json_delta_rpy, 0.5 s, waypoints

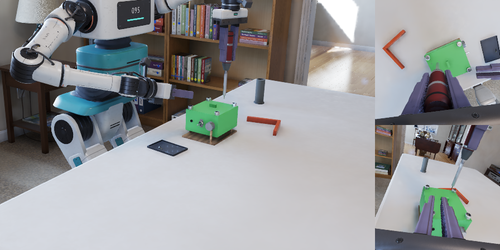R 422 -71 158, 28 92 -27, 96 -25 13, 14. L 511 46 280, -1 0 -100, -29 -96 0, 34. Camera 1226 -1449 615, -47 81 -34, 86 51 3

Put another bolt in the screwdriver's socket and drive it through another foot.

{"right": {"position": {"x": 1.8, "y": -62.4, "z": -24.1}, "rotation": {"roll": -34.6, "pitch": -10.1, "yaw": 17.9}}, "left": {"position": {"x": 31.8, "y": 24.2, "z": -6.6}, "rotation": {"roll": 0.0, "pitch": -0.2, "yaw": -0.1}, "grip": 0.00}}
